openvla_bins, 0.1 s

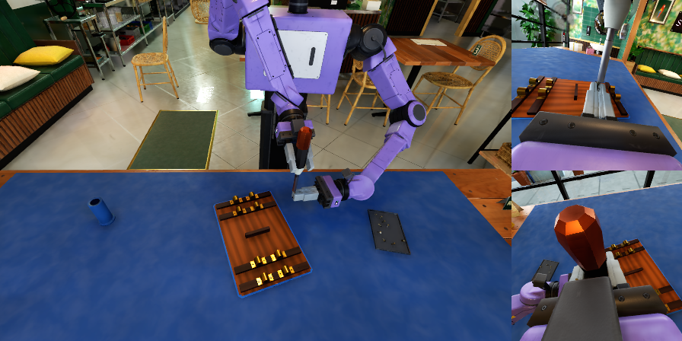R 120 -11 617, 14 94 -30, -98 10 -14, 36. L 125 74 717, -98 10 -14, -17 -67 72, 3. Base. Camera 634, 2 -74 -68

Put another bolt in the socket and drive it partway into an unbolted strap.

128 128 128 128 128 128 71 128 128 128 128 128 128 15 128 128 128
